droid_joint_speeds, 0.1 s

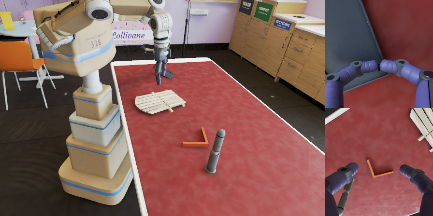R joints 125 11 -127 63 -74 44 49, 497 -215 340, 5 7 -100, 0 100 7, 64, tips 0 -40 146, 0 41 146. L joints 81 64 -121 72 -55 14 146, 301 530 15, -11 -10 -99, -70 -70 15, 1, tips 0 10 130, 0 -8 131. Torso joints 526. Base. Camera 697 -1060 758, -18 81 -56, 97 25 6

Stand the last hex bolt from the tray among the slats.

[0.00, 0.00, 0.00, 0.00, 0.00, 0.00, 0.00, 0.49, 0.000, 0.000, 0.000, 0.000, 0.000, 0.000, 0.03, 0.13, 0.04, 0.20, 0.08, -0.27, 0.06, 1.00, 0.000, 0.000, 0.000, 0.000, 0.000, 0.000, 0.000, 0.000, 0.000, 0.00]
